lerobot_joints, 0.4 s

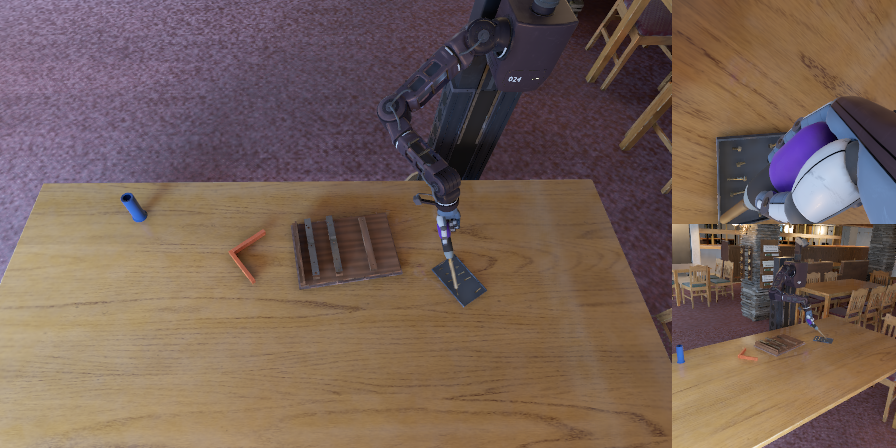R joints 41 53 -50 94 67 -69 -139, 534 -259 118, 79 6 -61, -60 32 -73, 22, tips 12 21 104, 19 55 105, 5 57 105, -8 36 47, -18 35 43. Torso joints 709. Base. Camera 1120 -623 1180, -52 4 -85, 4 100 2
{"j1.pos": 41.1, "j2.pos": 53.3, "j3.pos": -50.1, "j4.pos": 93.7, "j5.pos": 67.4, "j6.pos": -68.9, "j7.pos": -139.3, "grip.pos": 27, "thumb_x.pos": 12.3, "thumb_y.pos": 21.2, "thumb_z.pos": 104.4, "index_x.pos": 19.0, "index_y.pos": 54.6, "index_z.pos": 105.1, "middle_x.pos": 4.7, "middle_y.pos": 57.2, "middle_z.pos": 104.7, "ring_x.pos": -8.1, "ring_y.pos": 36.0, "ring_z.pos": 47.1, "little_x.pos": -18.2, "little_y.pos": 35.2, "little_z.pos": 42.5, "t1.pos": 708.9, "forward.pos": 0.0, "left.pos": 0.0, "turn_left.pos": 0.0}

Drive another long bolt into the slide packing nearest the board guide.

{"j1.pos": 41.3, "j2.pos": 52.4, "j3.pos": -45.1, "j4.pos": 87.8, "j5.pos": 80.0, "j6.pos": -70.1, "j7.pos": -134.8, "grip.pos": 9, "thumb_x.pos": 13.2, "thumb_y.pos": 37.3, "thumb_z.pos": 100.0, "index_x.pos": 17.9, "index_y.pos": 46.5, "index_z.pos": 102.8, "middle_x.pos": 4.7, "middle_y.pos": 47.4, "middle_z.pos": 100.9, "ring_x.pos": -8.2, "ring_y.pos": 35.3, "ring_z.pos": 47.6, "little_x.pos": -17.7, "little_y.pos": 34.4, "little_z.pos": 43.3, "t1.pos": 708.8, "forward.pos": 0.0, "left.pos": -0.2, "turn_left.pos": 0.0}
